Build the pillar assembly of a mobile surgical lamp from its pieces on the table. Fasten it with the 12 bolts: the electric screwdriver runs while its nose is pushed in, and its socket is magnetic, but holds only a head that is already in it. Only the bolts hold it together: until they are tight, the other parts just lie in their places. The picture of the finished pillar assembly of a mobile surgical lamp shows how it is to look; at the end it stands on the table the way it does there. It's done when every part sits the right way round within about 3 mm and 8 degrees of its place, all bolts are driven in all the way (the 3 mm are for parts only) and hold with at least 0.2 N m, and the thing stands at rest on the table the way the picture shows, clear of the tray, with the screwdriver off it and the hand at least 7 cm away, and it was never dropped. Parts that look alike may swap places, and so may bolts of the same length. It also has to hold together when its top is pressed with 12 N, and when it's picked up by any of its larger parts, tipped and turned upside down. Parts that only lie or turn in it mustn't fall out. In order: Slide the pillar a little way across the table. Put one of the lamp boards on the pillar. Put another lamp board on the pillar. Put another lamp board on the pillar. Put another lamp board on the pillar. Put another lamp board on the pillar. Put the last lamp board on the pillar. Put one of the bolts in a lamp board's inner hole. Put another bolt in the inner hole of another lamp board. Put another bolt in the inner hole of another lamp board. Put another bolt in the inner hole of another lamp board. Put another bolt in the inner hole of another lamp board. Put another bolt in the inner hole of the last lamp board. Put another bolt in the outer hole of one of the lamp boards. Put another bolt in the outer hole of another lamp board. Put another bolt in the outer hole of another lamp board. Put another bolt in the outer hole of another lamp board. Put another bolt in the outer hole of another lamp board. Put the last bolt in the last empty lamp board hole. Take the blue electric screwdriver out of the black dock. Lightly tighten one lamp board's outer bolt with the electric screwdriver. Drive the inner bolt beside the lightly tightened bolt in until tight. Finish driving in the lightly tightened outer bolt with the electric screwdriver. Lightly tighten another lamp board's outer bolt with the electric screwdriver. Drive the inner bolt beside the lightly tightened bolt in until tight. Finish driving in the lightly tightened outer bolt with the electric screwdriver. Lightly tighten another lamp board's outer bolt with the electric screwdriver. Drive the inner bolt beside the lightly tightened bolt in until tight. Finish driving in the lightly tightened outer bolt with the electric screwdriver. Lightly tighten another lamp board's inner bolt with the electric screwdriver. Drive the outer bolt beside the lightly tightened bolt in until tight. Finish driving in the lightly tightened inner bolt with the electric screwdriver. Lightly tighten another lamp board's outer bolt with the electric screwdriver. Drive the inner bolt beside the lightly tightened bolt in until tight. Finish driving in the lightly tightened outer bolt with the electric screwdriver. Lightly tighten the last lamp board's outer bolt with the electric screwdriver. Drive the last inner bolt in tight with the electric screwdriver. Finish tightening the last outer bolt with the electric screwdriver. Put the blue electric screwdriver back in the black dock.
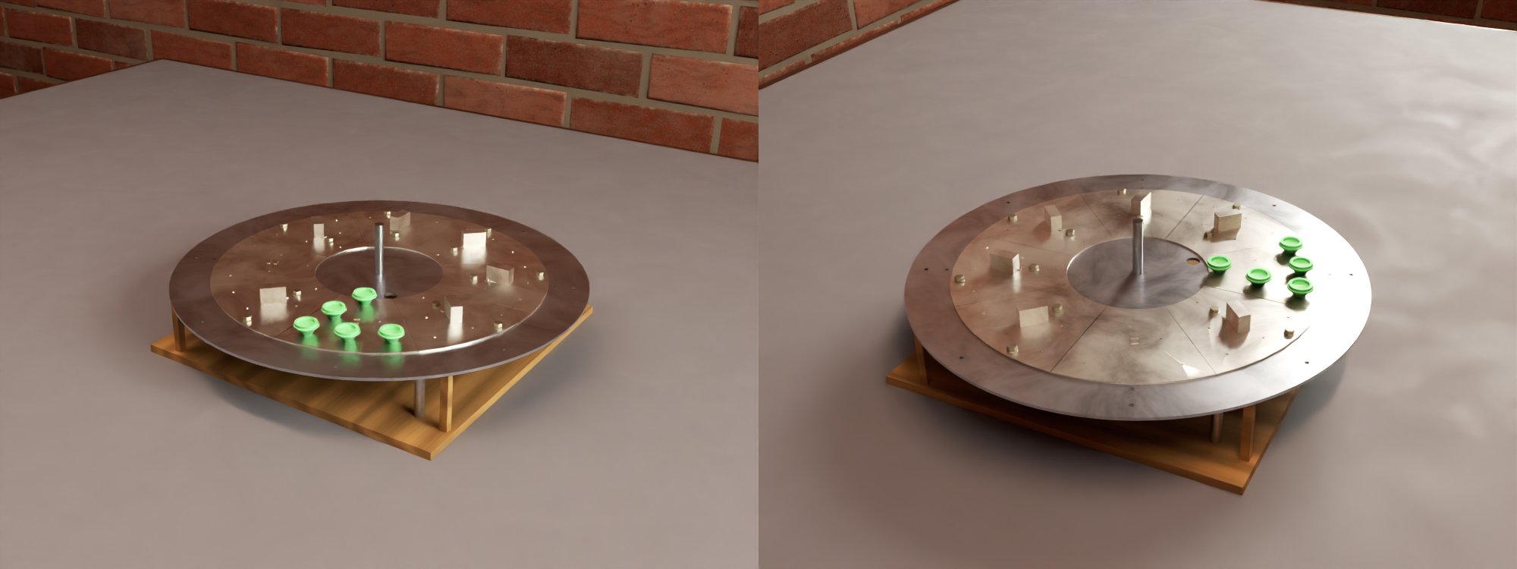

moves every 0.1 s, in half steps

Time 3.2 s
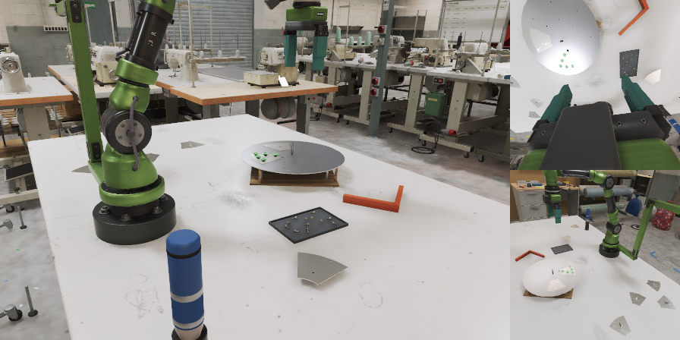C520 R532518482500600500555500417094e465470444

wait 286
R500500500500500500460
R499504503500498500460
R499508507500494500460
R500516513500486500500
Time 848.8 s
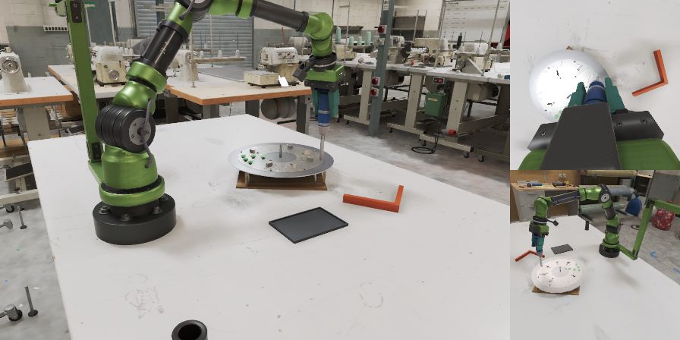C520 R553550506517596522578500438037e470482469

R498508501
R497510499
R499512498
hold
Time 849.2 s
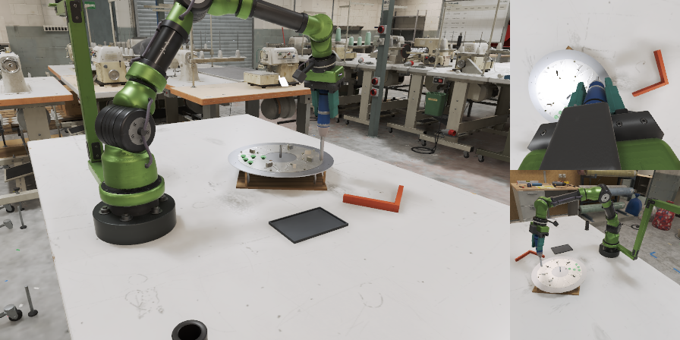C520 R552551506517596522578500438037e470482469

R499510498
hold
hold
hold
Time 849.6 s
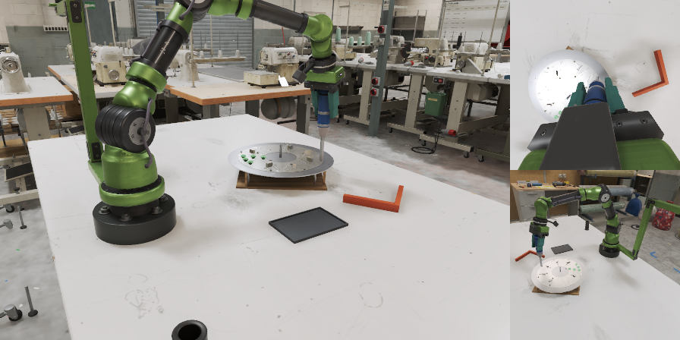C520 R552551506517596522578500438037e470482469

hold
hold
hold
hold
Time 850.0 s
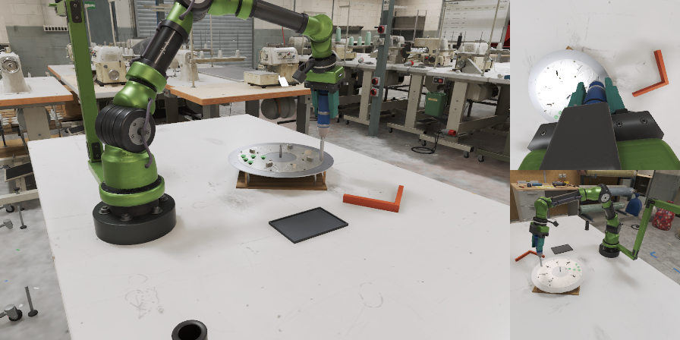C520 R552551506517596522578500438037e470482469

hold
hold
hold
R500504500
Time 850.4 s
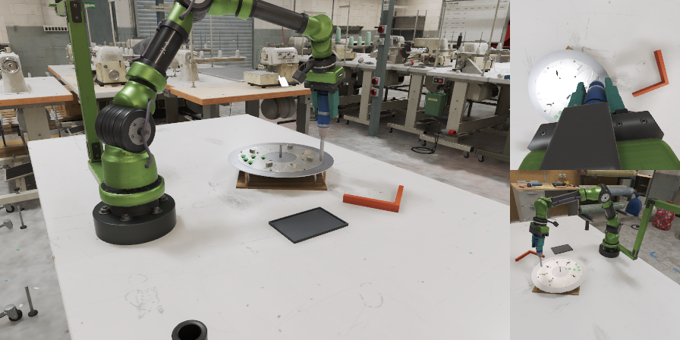C520 R552551506517596522578500438037e470482469

R499502498
R499500498
R499500498
hold
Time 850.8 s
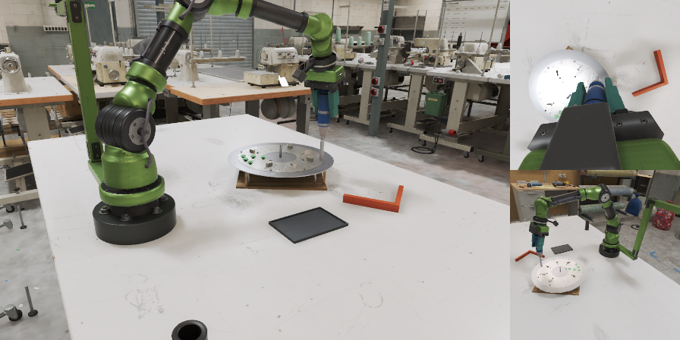C520 R552551506517596522578500438037e470482469

hold
R500500500
hold
hold
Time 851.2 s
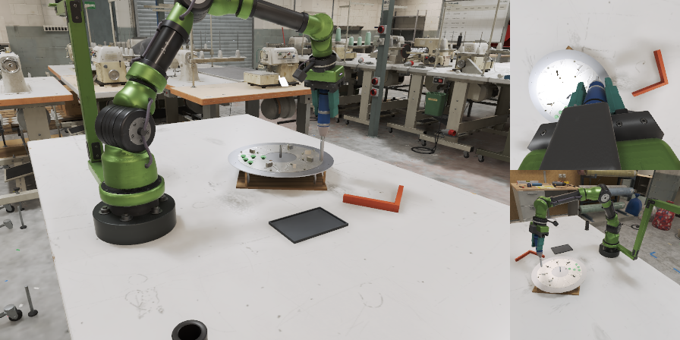C520 R552551506517596522578500438037e470482469

hold
hold
hold
hold
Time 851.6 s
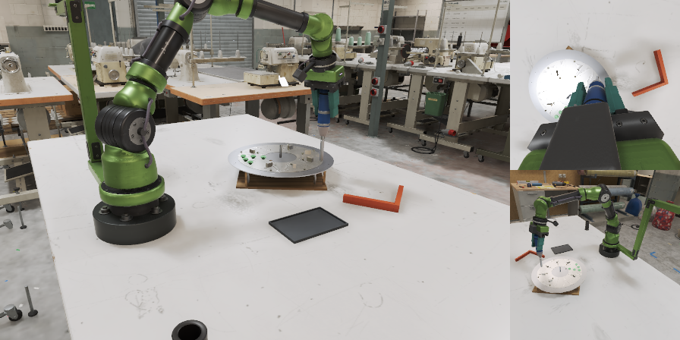C520 R552551506517596522578500438037e470482469

hold
hold
hold
hold
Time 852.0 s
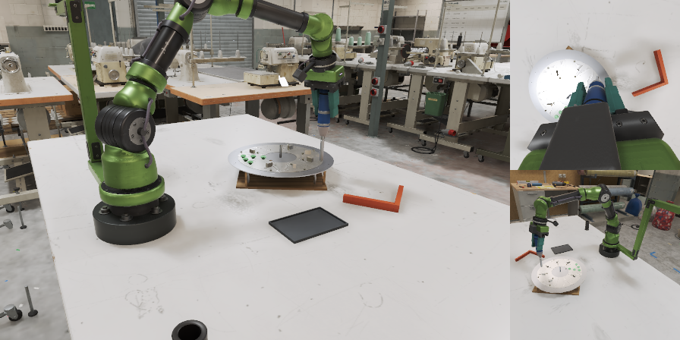C520 R552551506517596522578500438037e470482469

hold
hold
hold
hold
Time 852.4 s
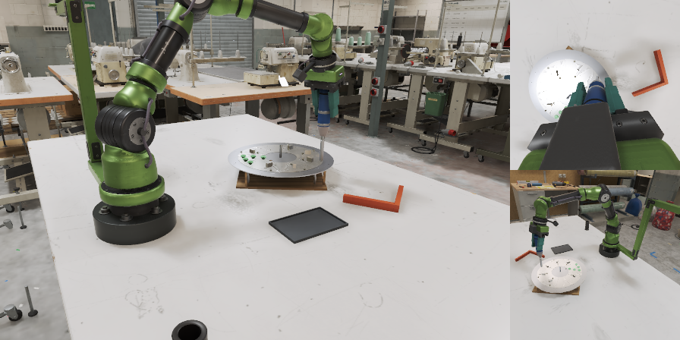C520 R552551506517596522578500438037e470482469

hold
R500498500
R500496500
R500494500
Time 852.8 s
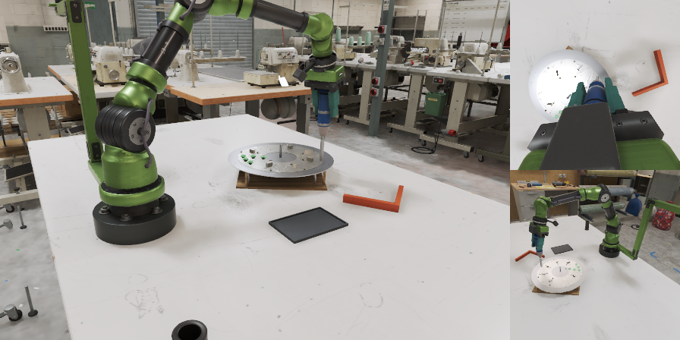C520 R553551506517596522578500438037e470482469

hold
R499492498
hold
R500494500
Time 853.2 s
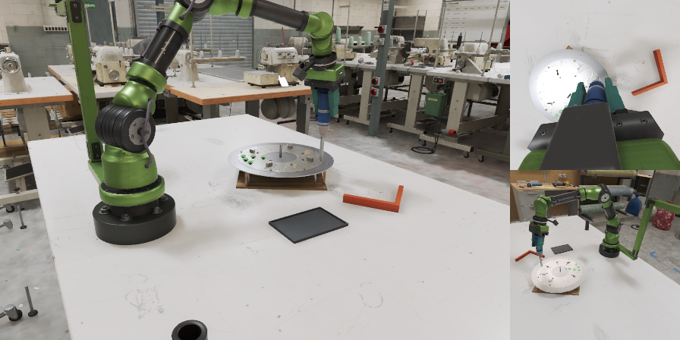C520 R552550506517596521578500438037e470482469

R501496502
hold
hold
R497496499
hold
